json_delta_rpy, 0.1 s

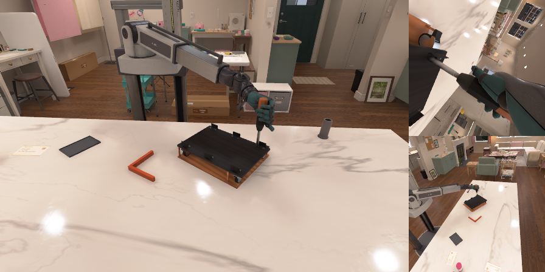R 689 631 195, 94 -22 -27, 20 98 -9, 0, tips 66 96 79, 21 44 87, 5 35 81, -11 32 76, -28 39 72. Base. Camera 1412 492 573, -85 -8 -52, -9 100 -1

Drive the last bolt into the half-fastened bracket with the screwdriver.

{}
